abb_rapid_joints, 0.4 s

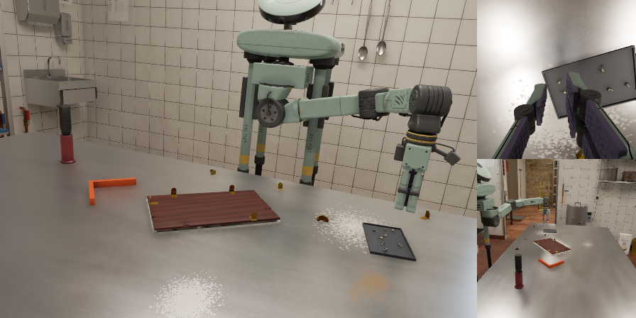R joints -84 103 87 72 79 97 -69, 640 451 89, 0 0 -100, 99 -16 0, 21. Torso joints 542. Base. Camera 1533 310 403, -91 -30 -29, -34 94 8
MoveAbsJ [-84.2,102.9,86.5,71.6,78.9,97.1,-69.3], vmax, fine, tool0;
g_MoveTo 21.5;
Set_torso [541.7];
Set_base [0.0,0.0,0.0];

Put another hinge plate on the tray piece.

MoveAbsJ [-91.4,102.3,84.8,75.6,79.3,97.8,-49.5], vmax, fine, tool0;
Set_base [0.0,-0.2,0.0];
